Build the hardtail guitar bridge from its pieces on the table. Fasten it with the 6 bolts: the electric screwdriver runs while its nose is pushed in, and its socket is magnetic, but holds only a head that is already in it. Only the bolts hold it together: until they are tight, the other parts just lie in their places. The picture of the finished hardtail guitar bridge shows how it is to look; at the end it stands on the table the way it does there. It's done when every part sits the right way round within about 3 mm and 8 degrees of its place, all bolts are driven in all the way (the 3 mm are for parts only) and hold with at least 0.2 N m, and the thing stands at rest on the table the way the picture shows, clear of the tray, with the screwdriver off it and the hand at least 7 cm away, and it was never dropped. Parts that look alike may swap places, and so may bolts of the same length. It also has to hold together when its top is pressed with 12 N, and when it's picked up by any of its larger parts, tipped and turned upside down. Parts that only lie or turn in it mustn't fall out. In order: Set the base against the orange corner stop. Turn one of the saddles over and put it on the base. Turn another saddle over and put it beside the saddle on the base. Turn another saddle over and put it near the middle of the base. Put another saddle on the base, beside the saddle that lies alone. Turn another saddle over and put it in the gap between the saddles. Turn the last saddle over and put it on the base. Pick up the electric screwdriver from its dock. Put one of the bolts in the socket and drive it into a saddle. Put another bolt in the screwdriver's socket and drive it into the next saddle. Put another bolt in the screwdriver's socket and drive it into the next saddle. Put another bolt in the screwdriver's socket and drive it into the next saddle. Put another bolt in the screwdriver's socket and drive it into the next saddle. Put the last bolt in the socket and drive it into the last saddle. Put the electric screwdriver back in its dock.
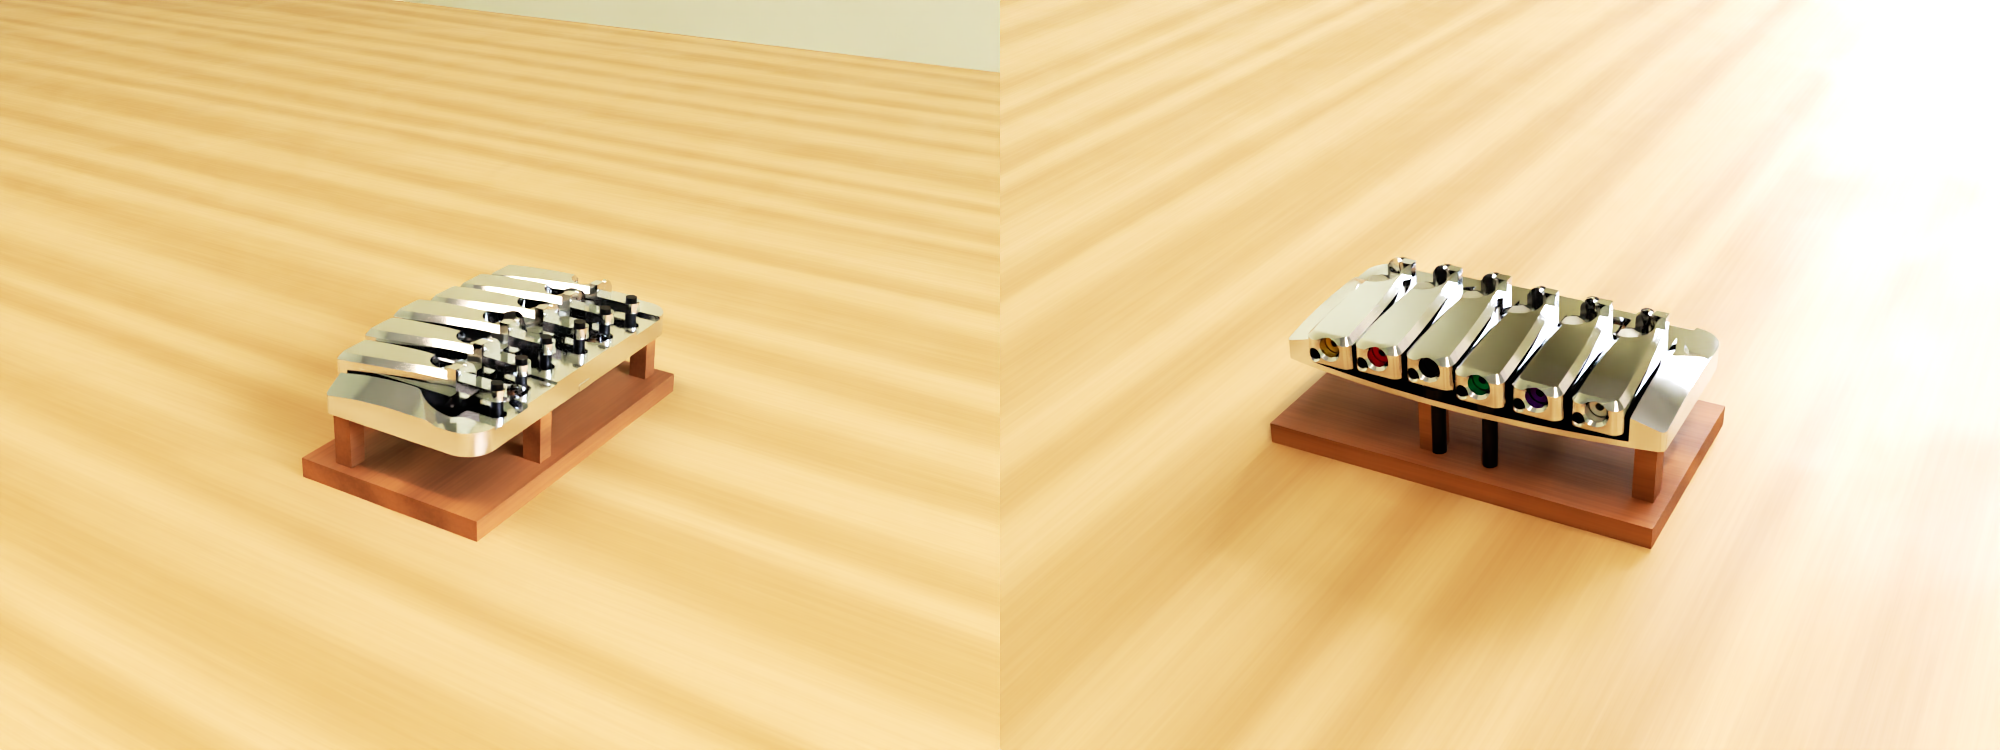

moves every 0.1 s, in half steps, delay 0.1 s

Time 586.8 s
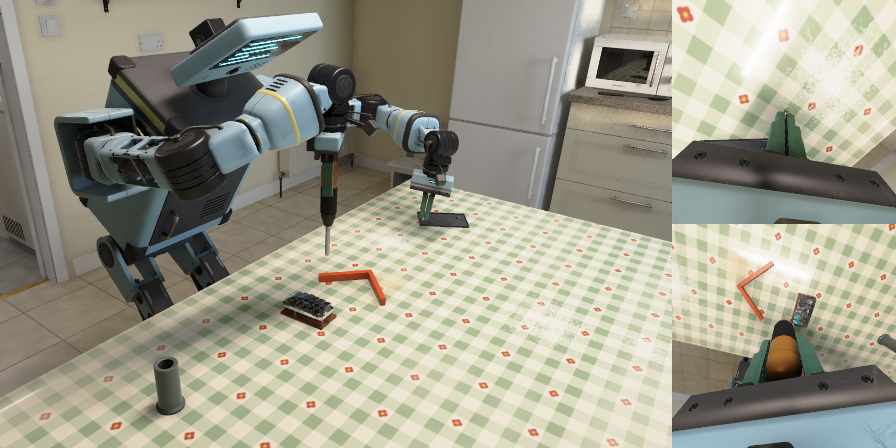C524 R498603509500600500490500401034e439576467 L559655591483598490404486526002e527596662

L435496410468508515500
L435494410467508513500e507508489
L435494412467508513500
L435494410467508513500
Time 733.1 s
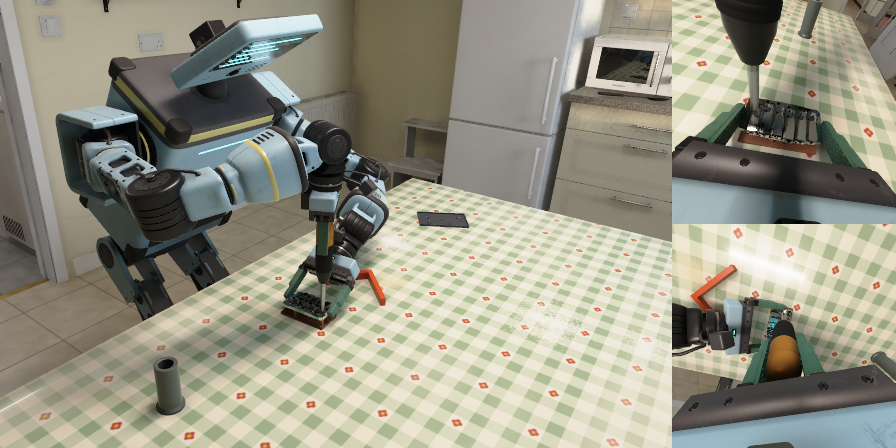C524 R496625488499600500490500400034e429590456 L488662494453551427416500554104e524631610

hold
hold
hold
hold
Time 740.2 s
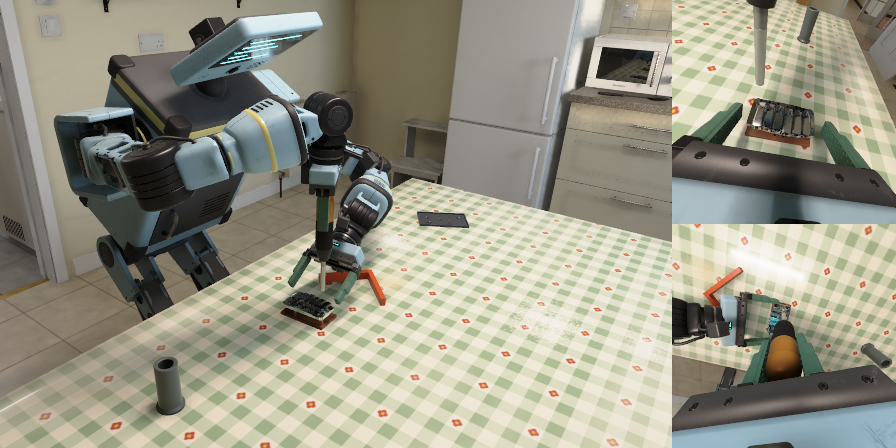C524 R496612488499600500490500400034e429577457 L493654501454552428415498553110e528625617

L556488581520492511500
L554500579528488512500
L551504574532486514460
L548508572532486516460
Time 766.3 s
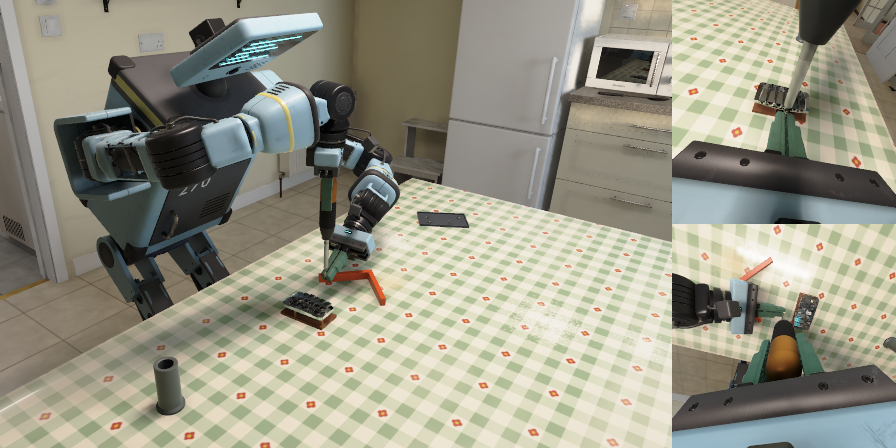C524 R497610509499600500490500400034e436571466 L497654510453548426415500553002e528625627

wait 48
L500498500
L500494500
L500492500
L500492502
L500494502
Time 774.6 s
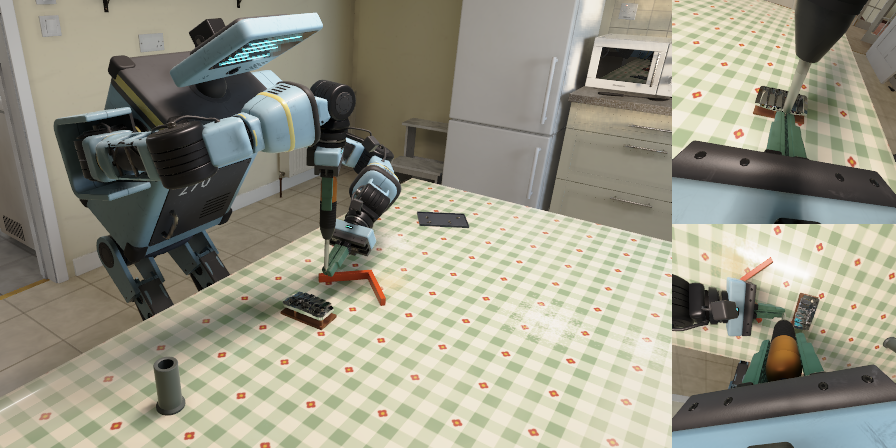C524 R497610509499600500490500400034e436571466 L497651510453549426415500553002e529623628

hold
R500498498
R502500498500504500500
R502500500500518500500
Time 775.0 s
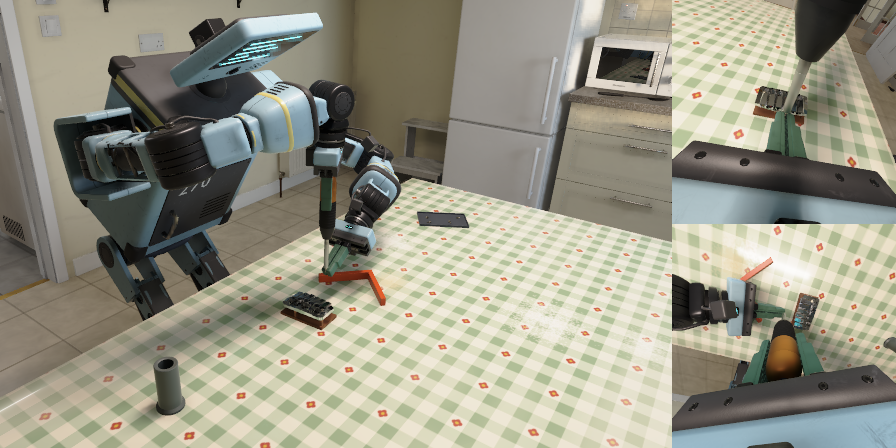C524 R497610509499600500489500401034e436571465 L498651510453549426415500553002e529623628

R500498502500532500500
R501498504500538500500
R500498502500538500500
R498498502500538500500
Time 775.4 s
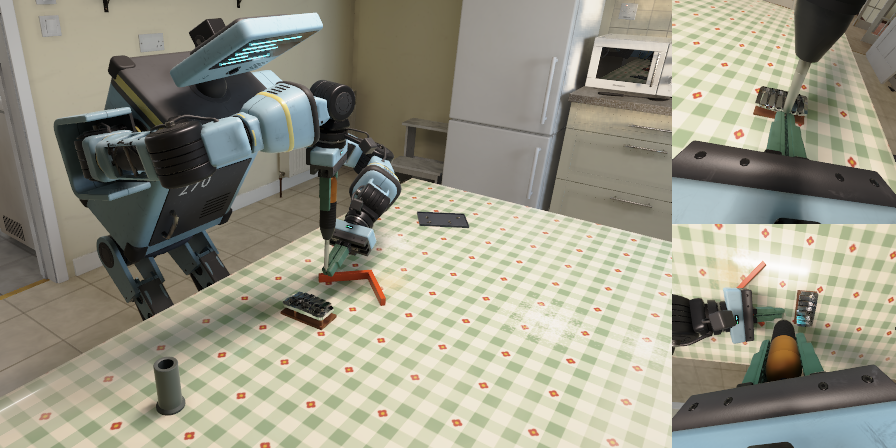C524 R497610509499600500467500406034e436570466 L497650510453548426415500553002e529623628

R498498500500538500500
R498498500500538500500
R500498498502538500500
R500500498502538500500
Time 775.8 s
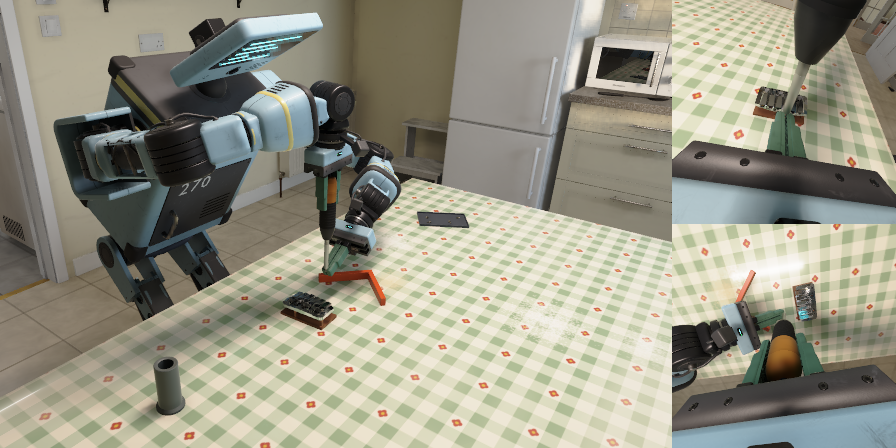C524 R497610509500600500442500419034e436569465 L497651510453548426415500553001e529623628

R500500500500538500500
R500500500500538500500
R502498502500538500500
R500498500500538500500
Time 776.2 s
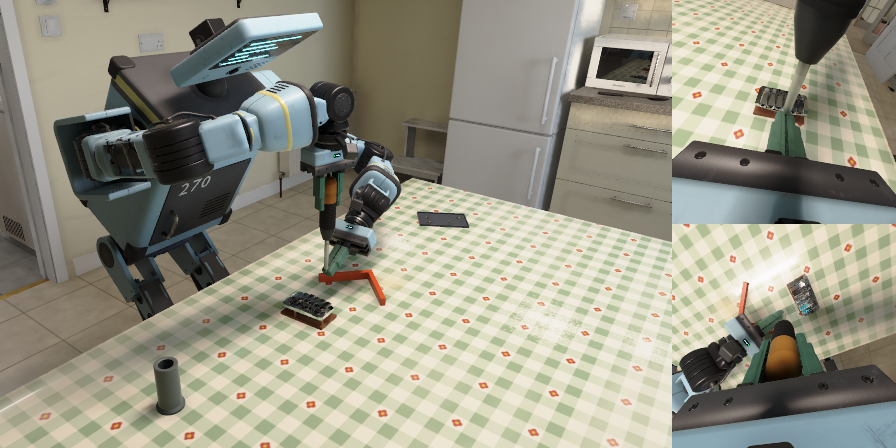C524 R497611509500600501421500439034e435569465 L498651510453549426415500553001e529623628

R500500502500538500500
R500500500500538500500
R500498500500534500500
R500498500500520500500
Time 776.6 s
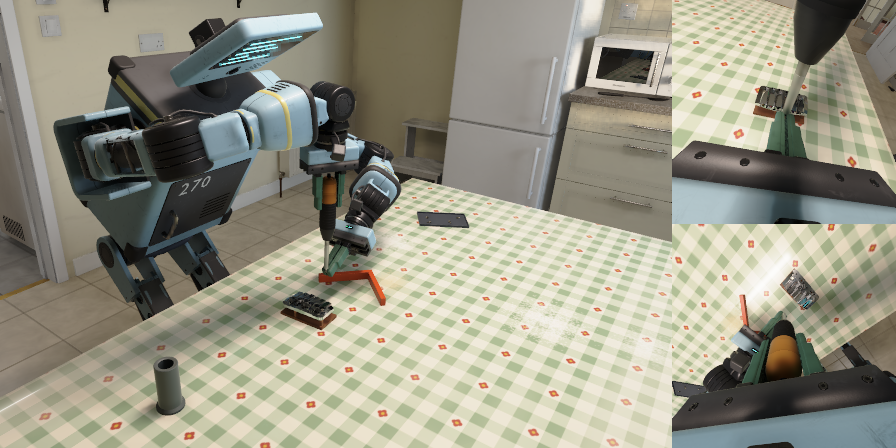C524 R497611509500600501406500466034e435568466 L497651510453549426415500553002e529623628

hold
hold
hold
Re512550496
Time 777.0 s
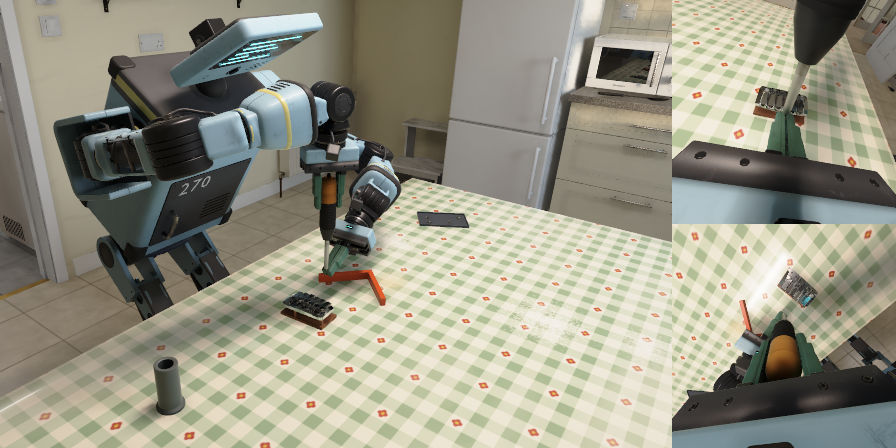C524 R497611509500600501405500469034e435568466 L497651510453548426415500553001e529623628

Le500500498
R500500500
hold
R498502502
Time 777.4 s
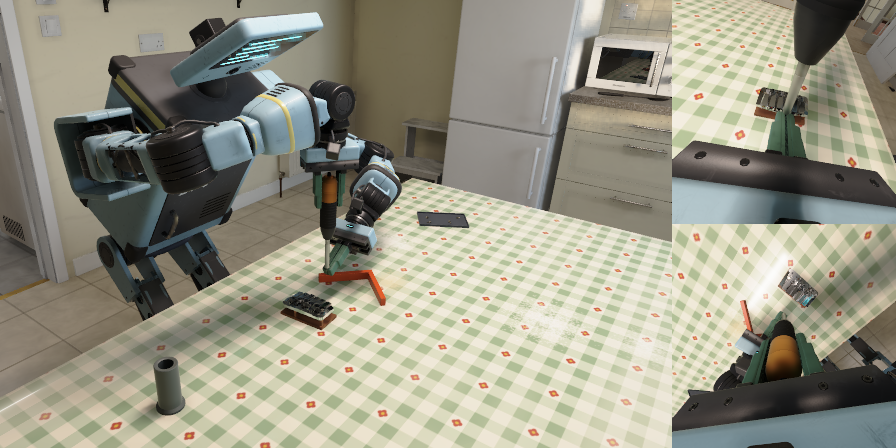C524 R497611509500600501405500469034e437573465 L497651510453549426415500553001e529623628

R500494500
hold
hold
hold
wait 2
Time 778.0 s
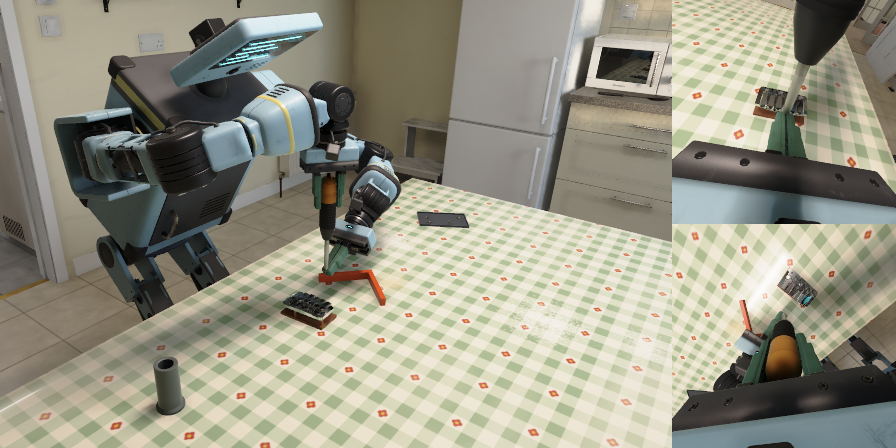C524 R497611509500600501405500469034e436573465 L497651510453548426415500553001e529623628

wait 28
L500502500500500498540
L500502500500500498540
L500500500500500500540
L500500500500500500540
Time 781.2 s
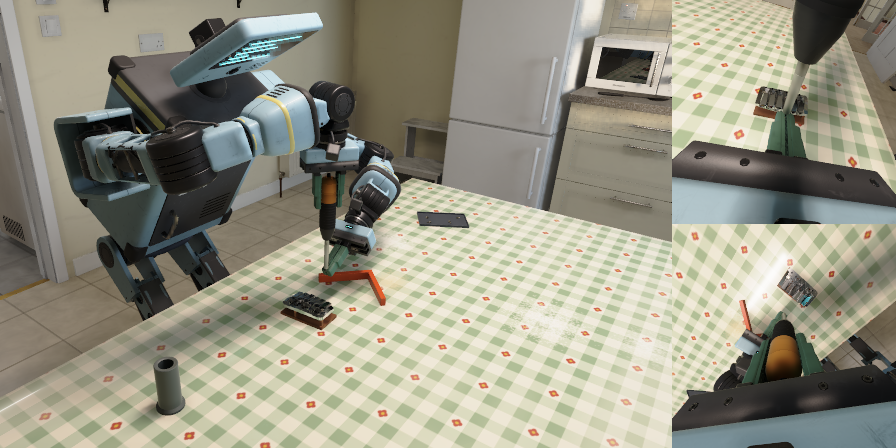C524 R497611509500600501405500469034e436573465 L497651510454548426415501553001e529623628

L500500500500500500540
L498500500500500500540
L500500500500500500540
L500500500500500500540
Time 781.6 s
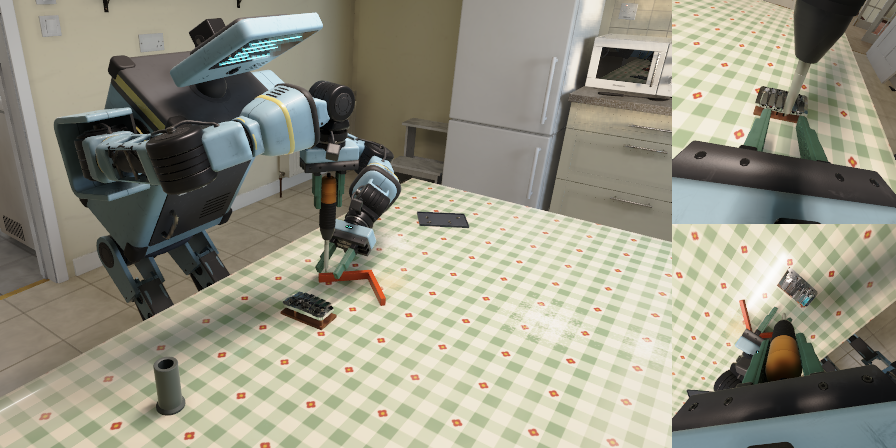C524 R497610509500600501405500469034e436573465 L497651510454548426415500553058e529623628

L500500500500500500540
L500500500500500500537
hold
hold
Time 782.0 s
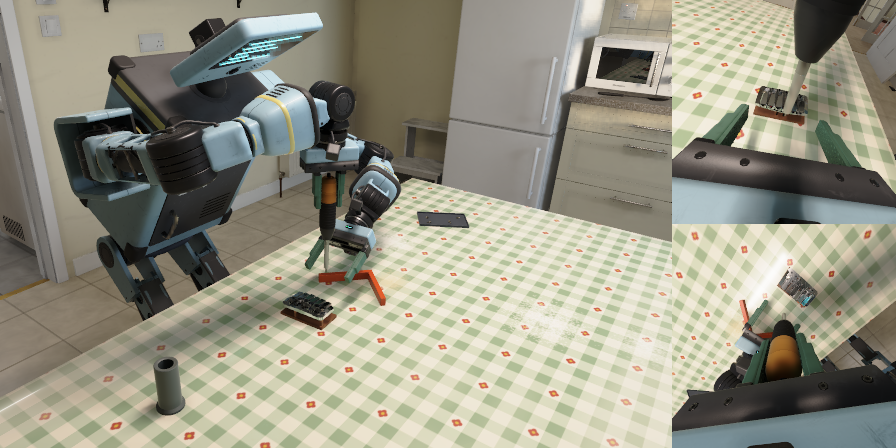C524 R497610509500600501405500469034e436573465 L498651510454548426415500553110e529623628

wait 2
R500498498
R497498490500496500500 L498502500
R496500484500488500500 L498504500
R496500484500480500500 L498508498
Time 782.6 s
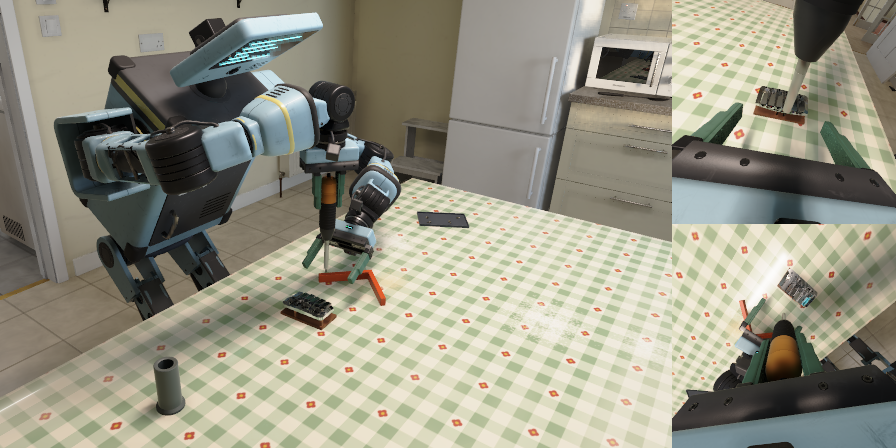C524 R497611508500600501406500465034e436573464 L497651510454548426415500553110e529624628

R494502485500474500500 L497510494
R494502485500468500500e486496488 L494510489
R494502483500464500500e482484490 L490508483e497504482
R495502480500464500500 L487506480
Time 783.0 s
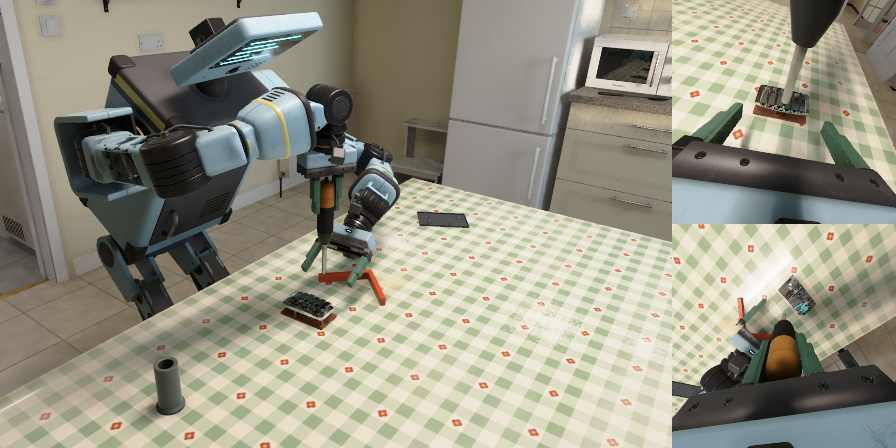C524 R496611504500600501417500444034e433572462 L496653507454548426415501553110e528624625

R493506481500464500500e486500490 L485512480502500500500
R496496482500464498500 L486498472502500498500
R493502481500464500500 L482506472
R495502478500464500500 L482504470
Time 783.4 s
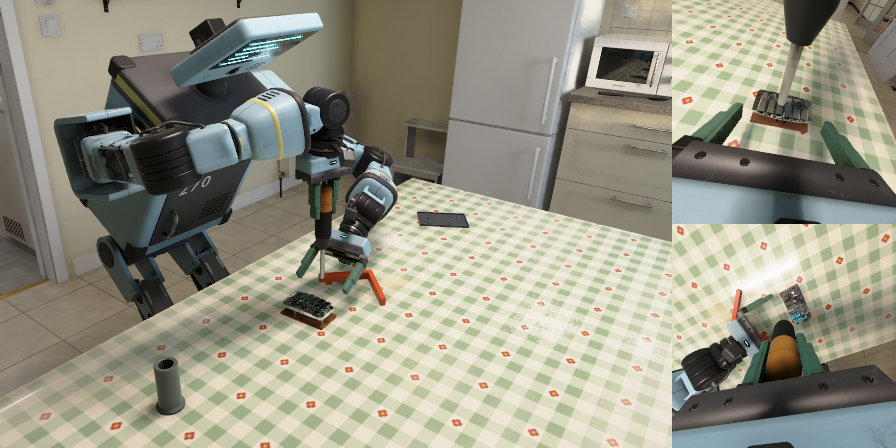C524 R495612500500600501435500424034e431573460 L493654502454550427416500553110e528625619

R495502478500464500500 L482510472
R495504480500464500500 L480512475
R495504480500464500500 L485516480502500498500
R494504483500464500500 L490518485
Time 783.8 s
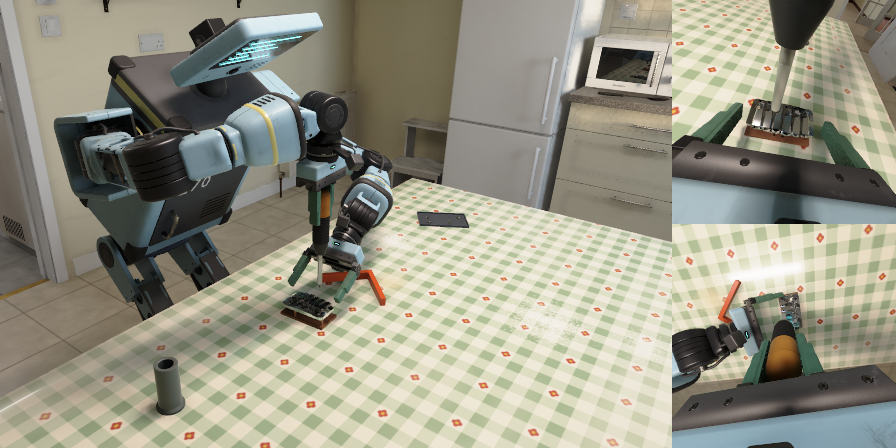C524 R494614495500600500458500409034e428575458 L489657497454550427416500554110e526627613

R494506483500464500500 L493518491
R496508482500464500500 L495516495
R498510484500468500500 L497512494
R496516486500476500500 L497512496
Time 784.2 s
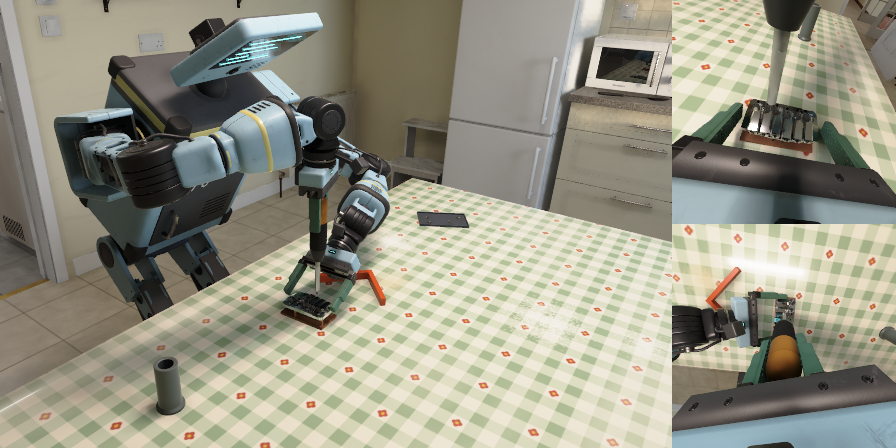C524 R493616491499600500483500401034e427577456 L488660495454551427416501554110e525628611

R497522490500486500500 L500510498
R497522496500494500500 L500508500
R500514500 L500504500
hold
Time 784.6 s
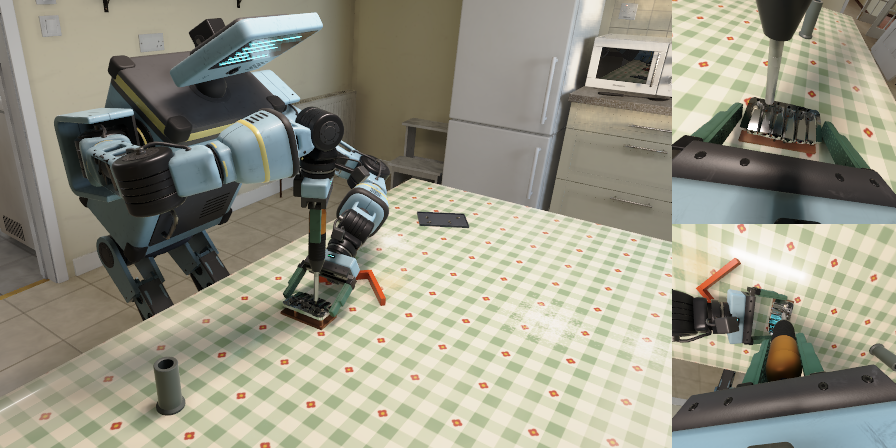C524 R492620490499600500490500400034e426579455 L488662494454551427416501553110e525629611

hold
L500500500500500500489
hold
R500498500
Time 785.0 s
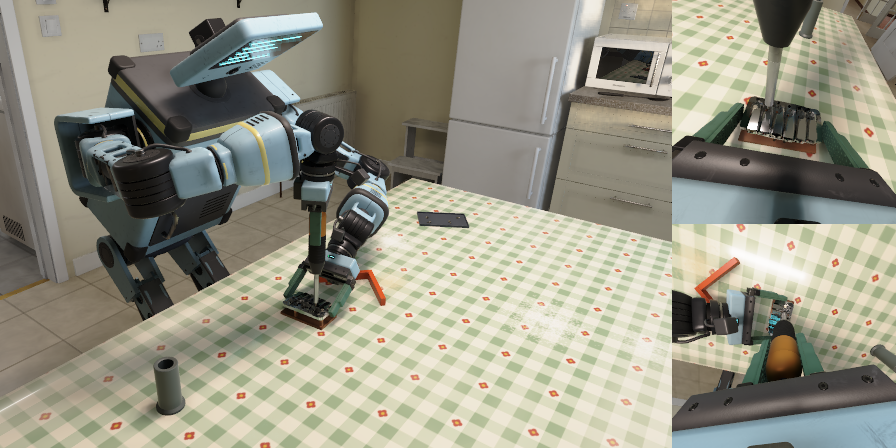C524 R492621490499600500490500401034e426580455 L488662494454551427416501554104e525629611

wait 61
R502498500
R504500499
R502504500
R502504500
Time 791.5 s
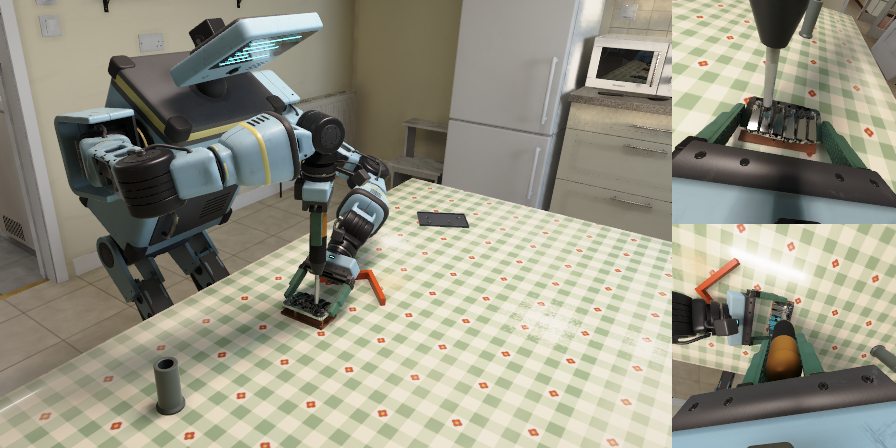C524 R493621490499600500490500401034e426580455 L488662494454551427416501554104e525629611

R502502500
R500502500
R500502500
R500502500
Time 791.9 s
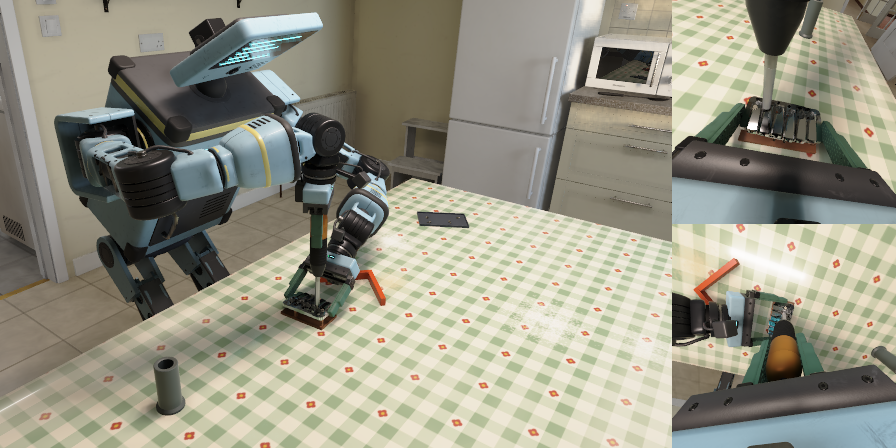C524 R493622490499600500490500401034e426580455 L488662494454551427416501554104e525629611

R500502500
R500504500
R500504498
R500498500
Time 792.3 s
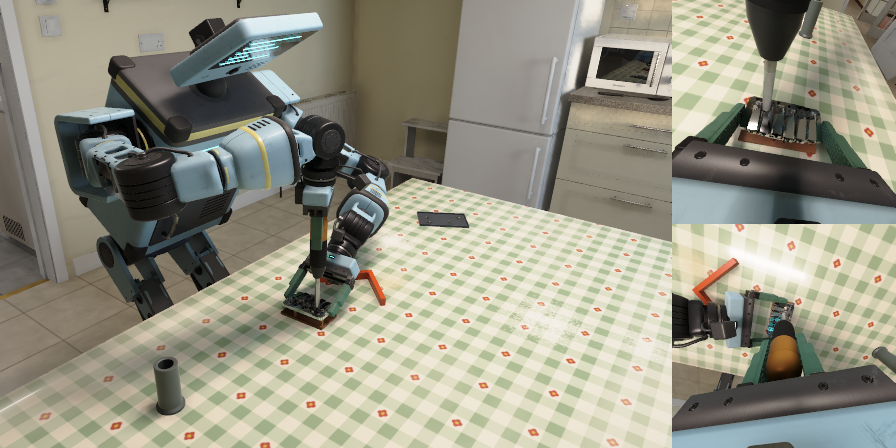C524 R493623490499600500490500401034e426581455 L488662494454551427416501554104e525629611

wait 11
R500498498
R498498498
hold
R498500500
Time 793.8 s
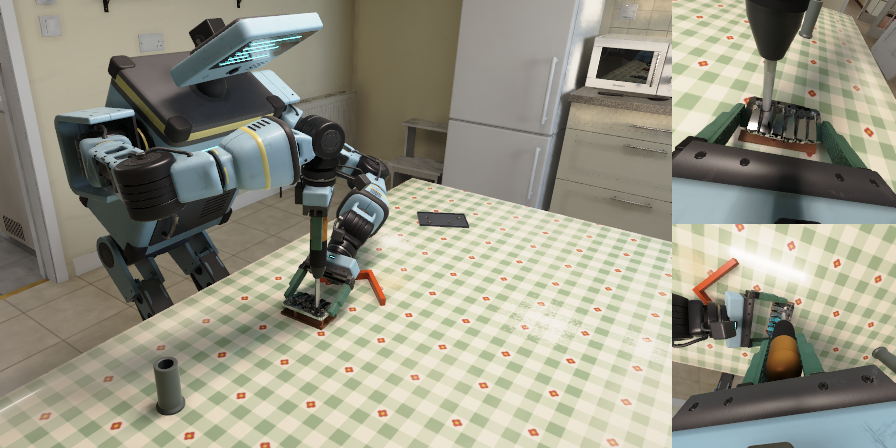C524 R493623490500600501490501401034e426581455 L488662494454551427416501554104e525629611

R498500500
hold
R500500500
hold
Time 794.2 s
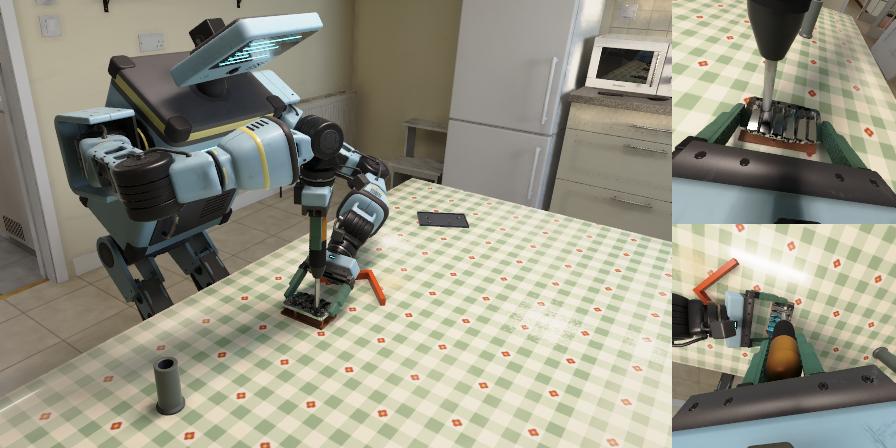C524 R493623490500600501490501401034e425581455 L488662494454551427416501554104e525629611

R502500498
R502498498
R502498498
hold
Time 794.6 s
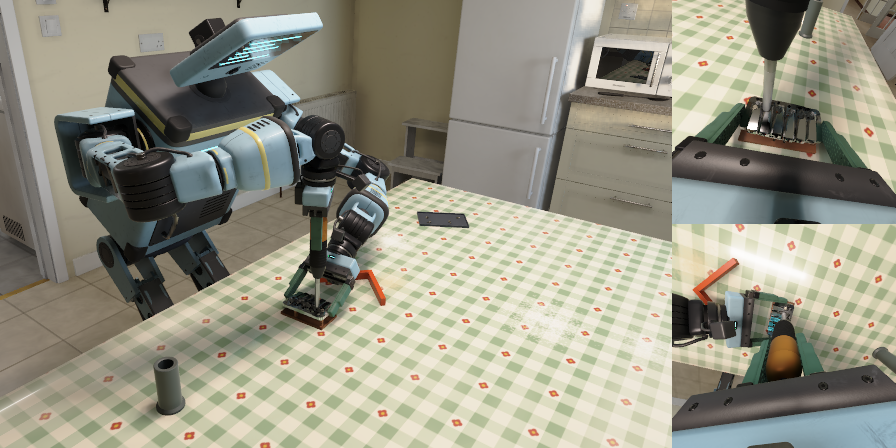C524 R493623490499600501490501401034e426581455 L488662494454551427416501554104e525629611

R502498498
hold
R500500500
R498500502
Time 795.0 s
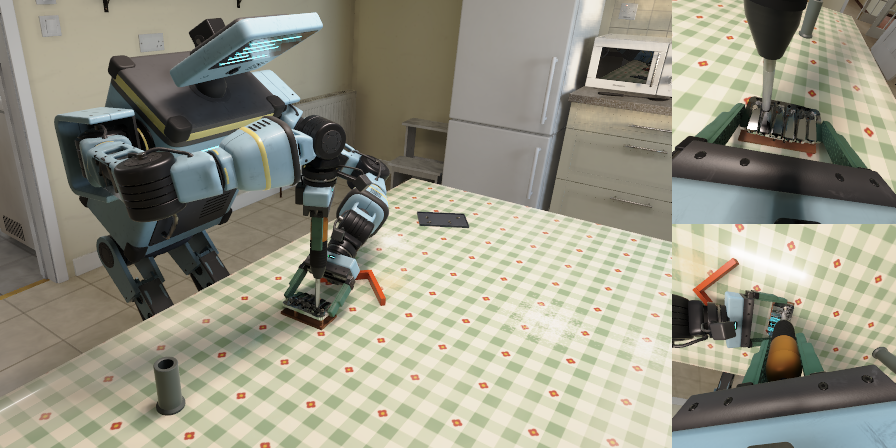C524 R493623490499600501490501401034e426581455 L488662494454551427416501554104e525629611

R498498502
hold
hold
R500498498
hold
